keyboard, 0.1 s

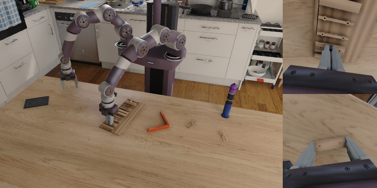R -505 849 1280, -1 100 2, 96 0 28, 77. L -180 843 910, 0 100 0, 87 0 -49, 7. Base. Camera 876, 0 58 81, 100 0 0

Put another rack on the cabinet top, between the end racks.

R> a1 w1 k5 l1 x11 L> z14
